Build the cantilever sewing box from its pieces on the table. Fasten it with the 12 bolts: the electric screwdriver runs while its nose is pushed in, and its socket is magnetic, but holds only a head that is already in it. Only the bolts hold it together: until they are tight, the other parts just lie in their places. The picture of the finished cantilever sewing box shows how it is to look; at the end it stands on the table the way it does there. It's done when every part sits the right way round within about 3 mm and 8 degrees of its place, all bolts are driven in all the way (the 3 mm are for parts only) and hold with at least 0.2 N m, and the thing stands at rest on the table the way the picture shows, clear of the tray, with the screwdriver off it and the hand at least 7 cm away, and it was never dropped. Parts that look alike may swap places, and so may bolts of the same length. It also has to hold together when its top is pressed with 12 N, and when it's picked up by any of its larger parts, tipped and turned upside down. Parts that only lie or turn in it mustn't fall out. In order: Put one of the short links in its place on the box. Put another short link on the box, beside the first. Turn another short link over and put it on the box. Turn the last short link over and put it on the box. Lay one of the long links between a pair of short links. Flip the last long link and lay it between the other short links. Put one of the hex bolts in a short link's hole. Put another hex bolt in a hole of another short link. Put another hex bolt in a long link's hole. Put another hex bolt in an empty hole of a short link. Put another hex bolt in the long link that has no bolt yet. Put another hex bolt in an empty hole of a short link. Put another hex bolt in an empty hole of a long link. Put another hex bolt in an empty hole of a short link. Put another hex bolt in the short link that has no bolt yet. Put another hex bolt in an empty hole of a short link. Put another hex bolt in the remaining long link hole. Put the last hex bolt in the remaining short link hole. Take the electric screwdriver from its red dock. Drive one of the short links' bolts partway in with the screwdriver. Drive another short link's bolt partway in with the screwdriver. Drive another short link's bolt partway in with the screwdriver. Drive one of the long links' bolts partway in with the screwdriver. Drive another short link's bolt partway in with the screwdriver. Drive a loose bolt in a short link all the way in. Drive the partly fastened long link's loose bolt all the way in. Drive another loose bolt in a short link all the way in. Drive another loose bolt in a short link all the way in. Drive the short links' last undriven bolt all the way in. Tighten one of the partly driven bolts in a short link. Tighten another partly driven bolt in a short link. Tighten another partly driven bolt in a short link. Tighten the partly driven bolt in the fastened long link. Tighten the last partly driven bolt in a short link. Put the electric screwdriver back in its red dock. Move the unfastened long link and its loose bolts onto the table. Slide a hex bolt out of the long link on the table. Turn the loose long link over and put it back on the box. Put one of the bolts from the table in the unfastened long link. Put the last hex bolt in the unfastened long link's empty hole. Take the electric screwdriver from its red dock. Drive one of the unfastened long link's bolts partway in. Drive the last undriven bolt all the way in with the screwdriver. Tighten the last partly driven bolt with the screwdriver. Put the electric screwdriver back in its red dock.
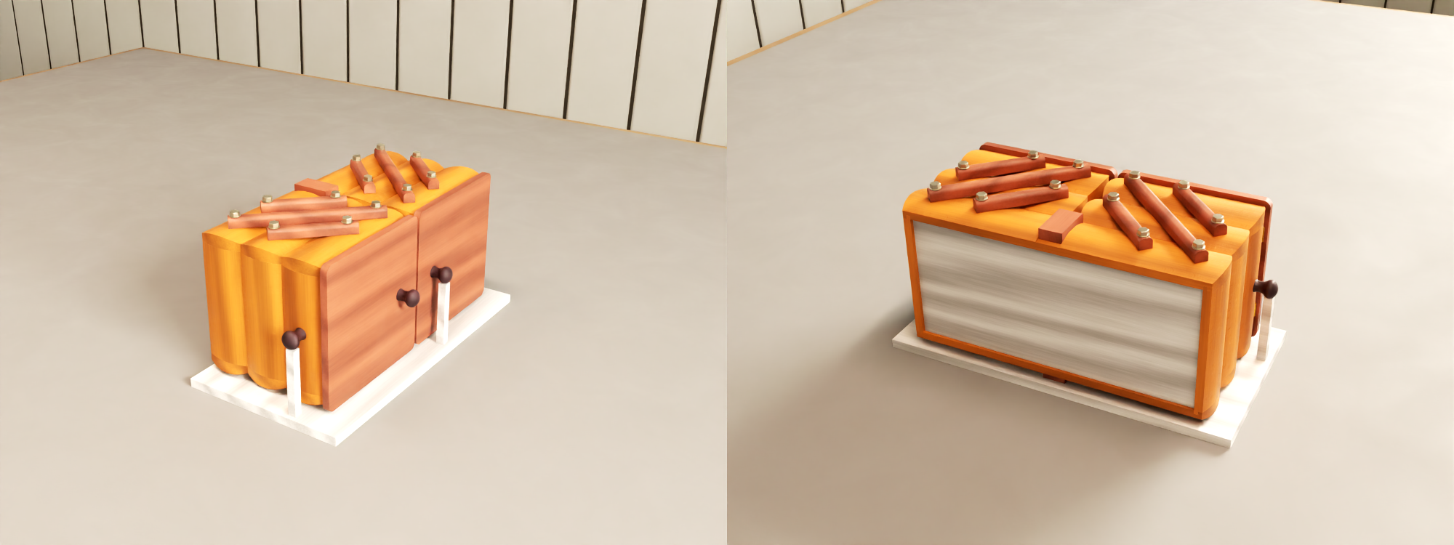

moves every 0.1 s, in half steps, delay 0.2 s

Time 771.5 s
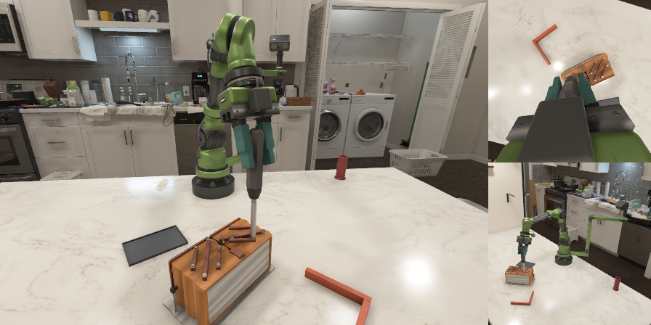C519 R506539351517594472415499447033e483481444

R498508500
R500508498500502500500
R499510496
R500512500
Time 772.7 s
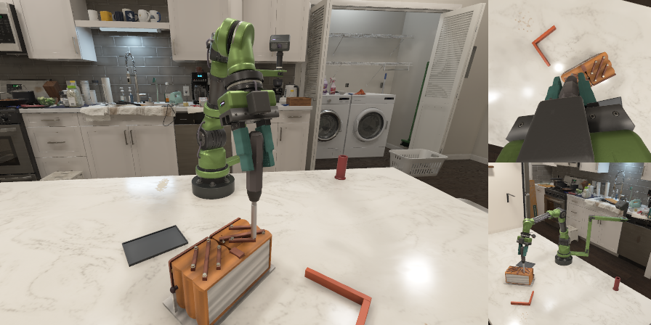C519 R506540351517594470413500450033e483481445

hold
hold
hold
hold
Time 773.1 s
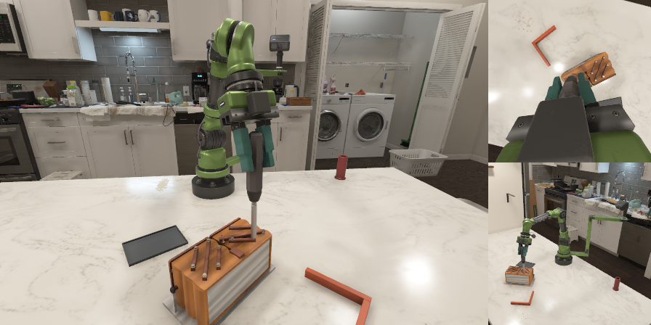C519 R506541351517594470413500450033e483481445

hold
R500510502
hold
hold
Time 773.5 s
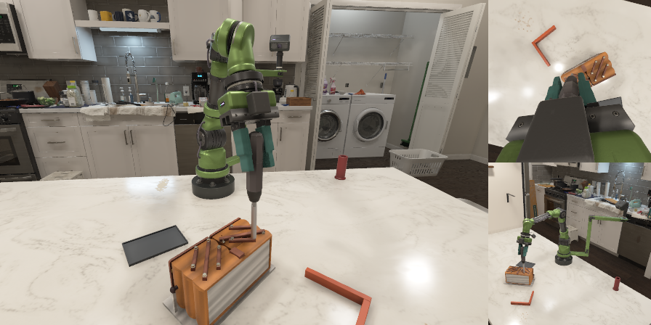C519 R506541351517594470413500450033e483481445

R500510500502500502500
hold
hold
hold
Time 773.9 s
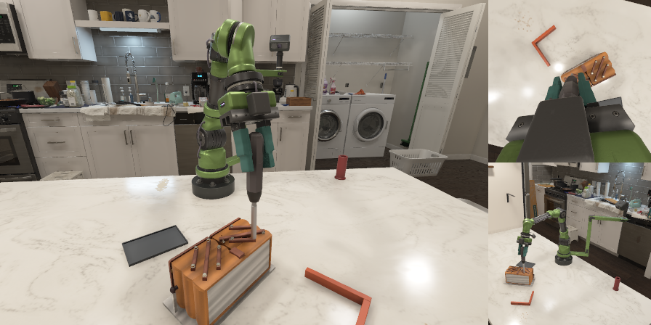C519 R506541351517594470413500450033e483481445

hold
hold
hold
hold
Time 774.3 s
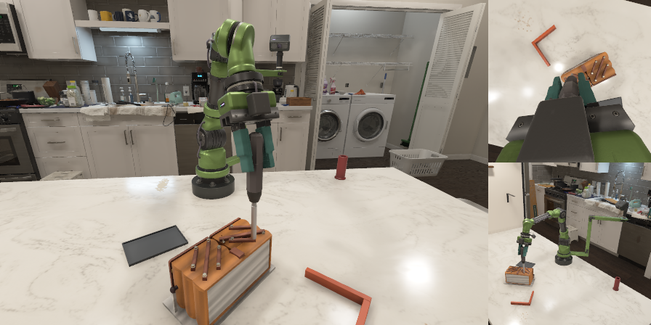C519 R506541351517594470413500450033e483481445

R498510500
hold
hold
hold
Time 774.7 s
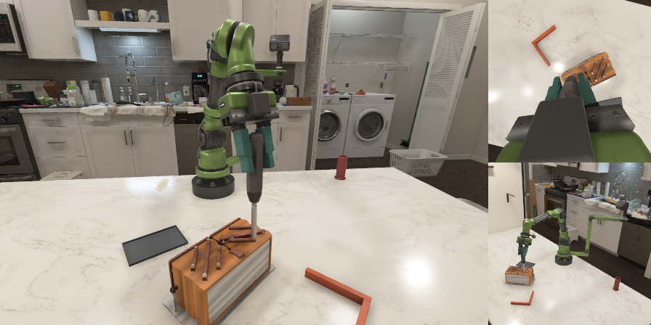C519 R506541351517594470413500450033e483481445

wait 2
R500508500
R500502500
R498500500
R498500500500494500500
R500500500500492500500
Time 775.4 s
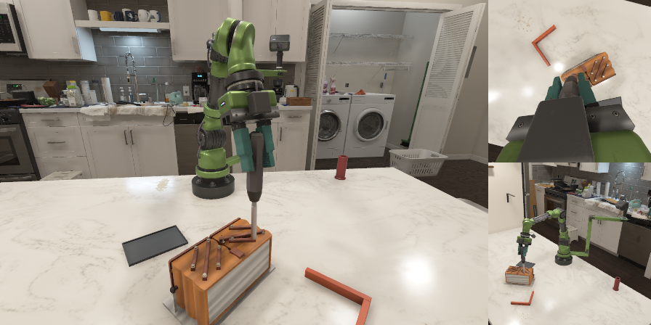C519 R506540351517594471413500450033e483481444

R500494500500494502500
R500488502
hold
R500492500
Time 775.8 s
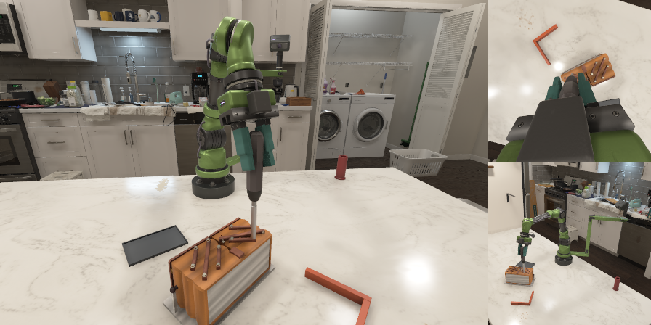C519 R506540351518594472416500446033e483481444

hold
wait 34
R500496500
R500490500
R496486499
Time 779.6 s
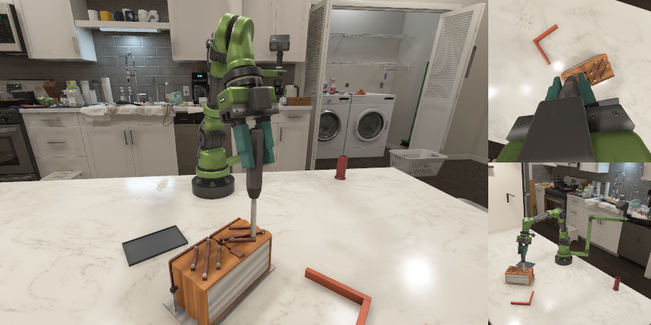C519 R506539351518594471416500446033e483481444

R487480494
R473476489
R451482479
R436492473e498508478
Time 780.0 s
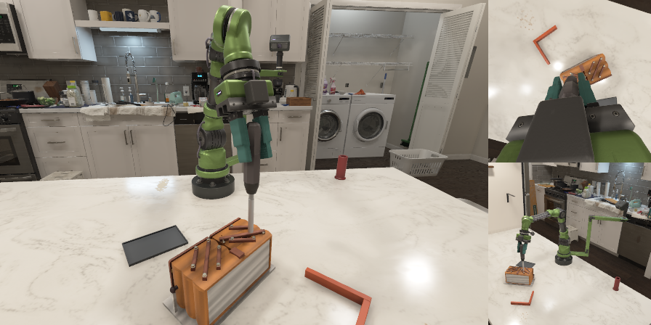C519 R503535350518594472416500446033e482481443

R438504475
R453512478498500500500
R471514487
R487512496
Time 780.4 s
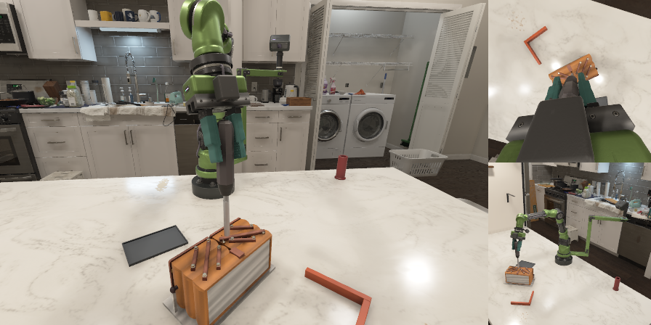C519 R491535345518594472416500446033e482482440

R496508499
R500506500
R502506500
R502506500
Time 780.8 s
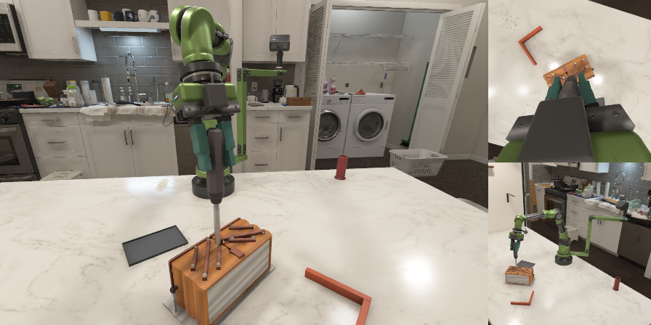C519 R489538344518594471416499446033e481483438

R500506500
R500506500500502500500
R500506500
R502508500
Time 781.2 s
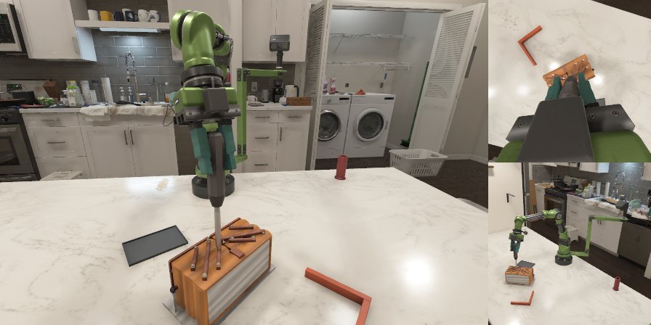C519 R489539344518594471416499446033e481483438

R502508502500502500500
R500508502
R498508502
R498508500502502500500
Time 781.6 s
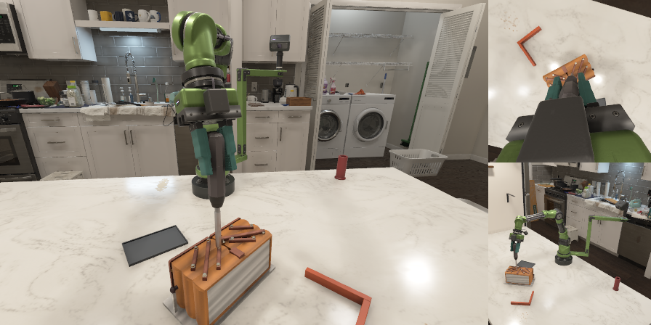C519 R489539344517594470415499448033e482483438

R497508496
R497508496
R500510500
R500512502500502500500
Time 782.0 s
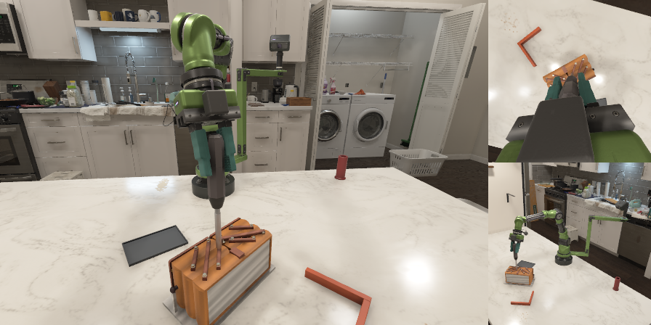C519 R489540343518594470414500448033e481483438

hold
R502508500500502502500
R500510500
hold
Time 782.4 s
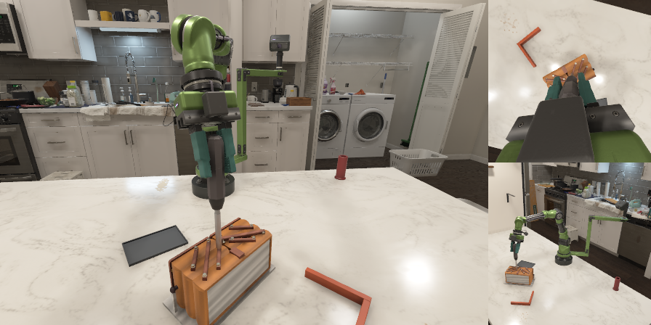C519 R489540343517594470414500449033e481483438

hold
hold
hold
hold
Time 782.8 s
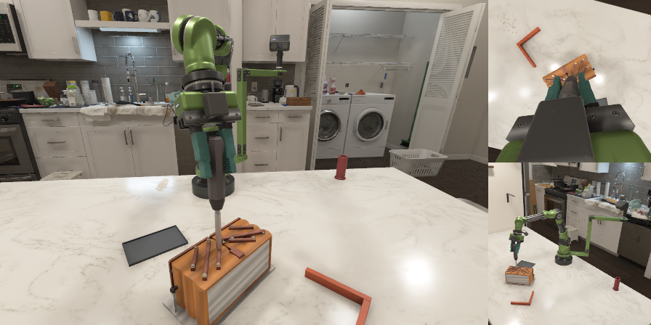C519 R489541343517594470414499450033e482483438

hold
R500510500
hold
hold
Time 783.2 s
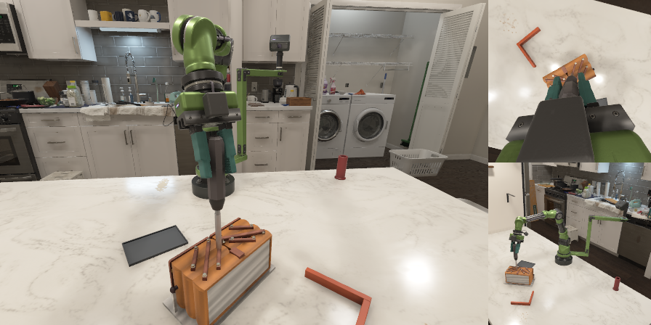C519 R489541343517594470414499450033e482483438

R498510500
hold
hold
hold
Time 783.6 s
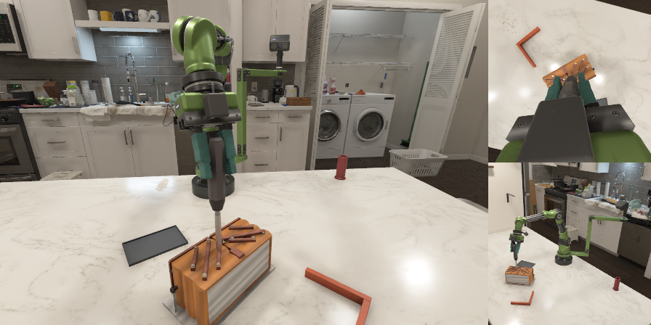C519 R489541343517594470414499450033e482483438

hold
hold
hold
hold
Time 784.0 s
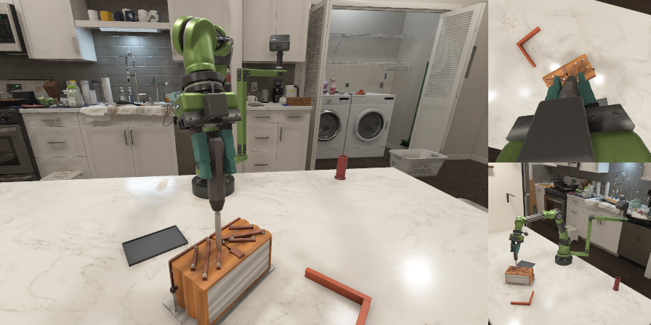C519 R489541343517594470414499449033e482483438

R500510500
hold
hold
hold
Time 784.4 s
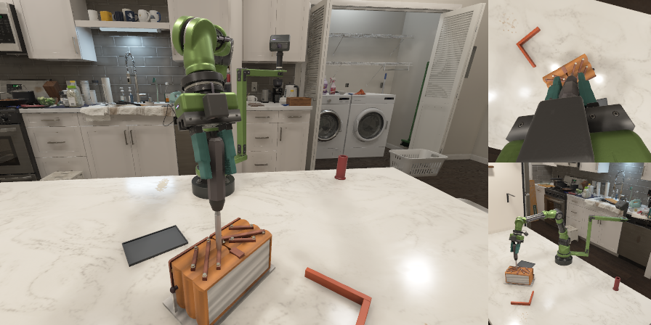C519 R489541343517594470414499450033e482483438

hold
R500508500
R498502500
R498498500
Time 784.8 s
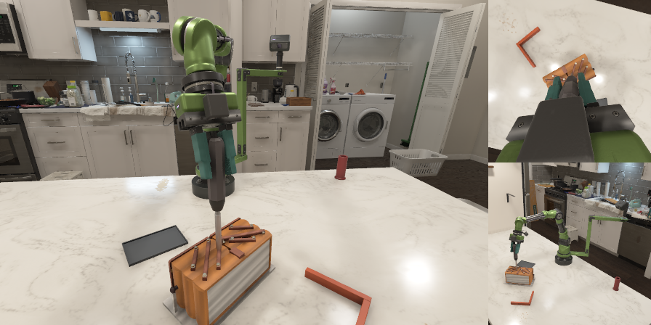C519 R489541343517594470414499450033e482483438

R500500500500496500500
R500500500500492500500
R500494500
R500488500
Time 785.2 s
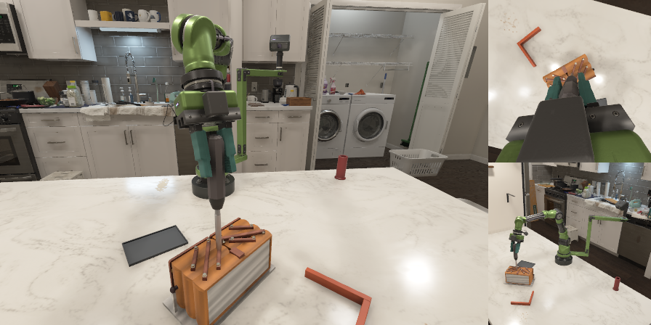C519 R489540343518594470415499448033e481483438

R500486500
hold
hold
hold
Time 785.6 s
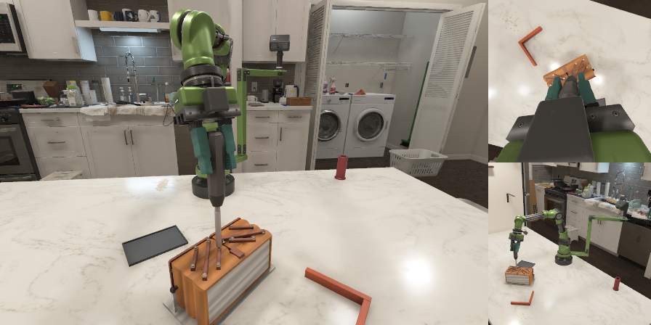C519 R489539343518594470415499447033e481483438

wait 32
R500496500
R500492500
R496490503
R489488508
R480488514
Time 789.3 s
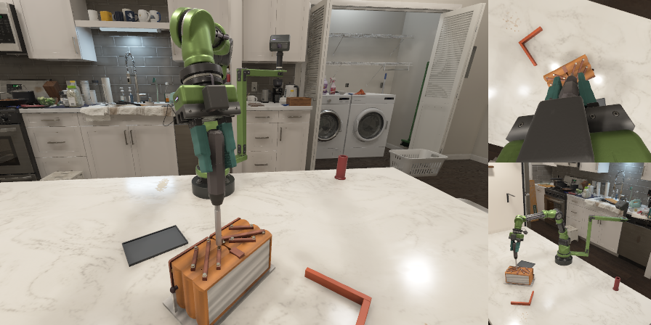C519 R489538344518594471415499447033e481483438

R473492521502500500500
R475500521
R484506513
R493508505500500502500
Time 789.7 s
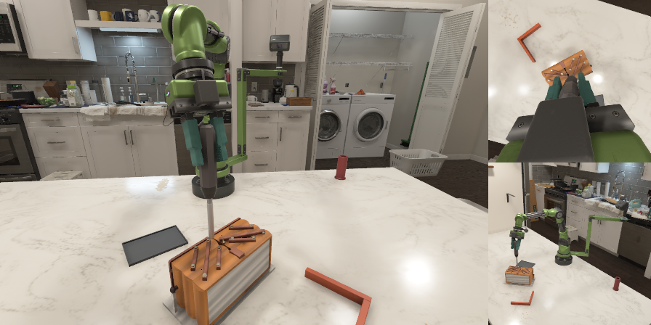C519 R484536347518594471415500447033e479481441

R498504502
R500504502
R500504502
R500506500
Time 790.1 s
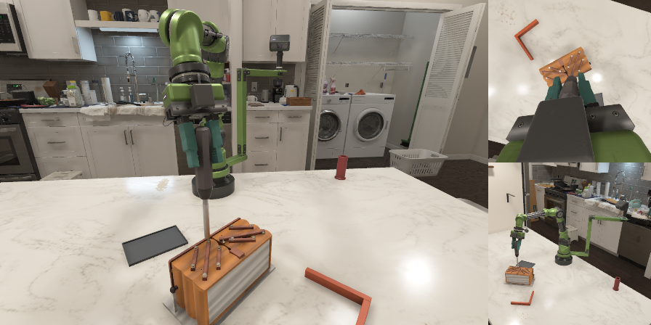C519 R483538348517594471415499447033e478481442

R500506500
R500506500
R502506500500502500500
R502508500
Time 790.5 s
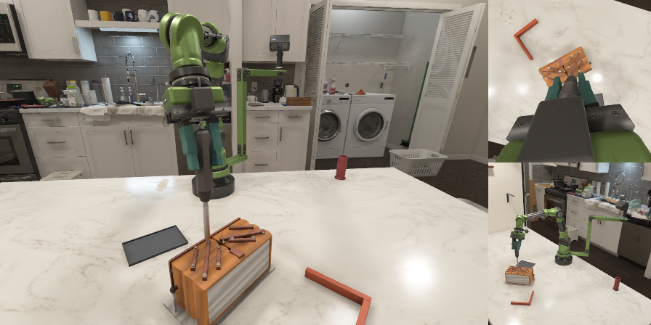C519 R483539348517594471416499447033e478481442

R500508502
R499508504
R498508502500502500500
R498508500
